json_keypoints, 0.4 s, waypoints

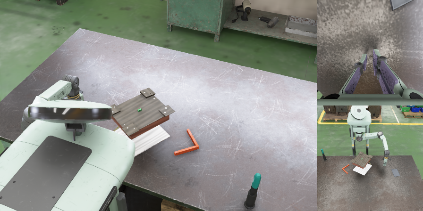R 646 405 38, 0 -1 -100, 96 -27 0, 15. Base. Camera -470 -560 1448, 67 29 -69, 39 -92 -1
{"arm": {"points": [646.0, 405.5, 158.1, 629.0, 409.6, 38.1, 663.0, 400.1, 38.1]}, "base": [0.0, 0.0, 0.000]}

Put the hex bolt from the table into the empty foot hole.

{"arm": {"points": [647.6, 406.0, 136.3, 632.8, 409.5, 16.3, 662.5, 401.3, 16.4]}}
